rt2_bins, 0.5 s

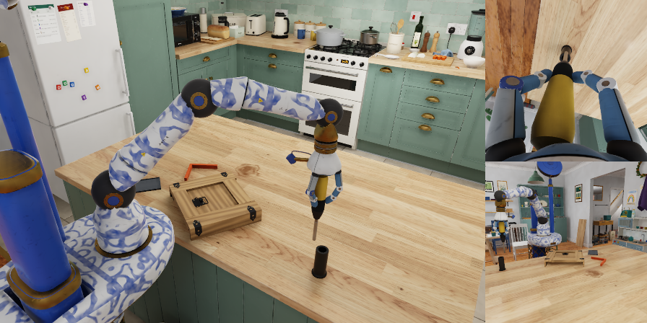R 427 -433 276, -5 -6 -100, 99 -15 -4, 29, tips 0 -32 146, 17 8 146, -15 6 146. Base. Camera -385 -744 868, 71 51 -49, 58 -81 0

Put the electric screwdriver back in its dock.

0 126 105 127 128 128 118 230 128 128 128 128 128 128 128 128 128 128 128 128
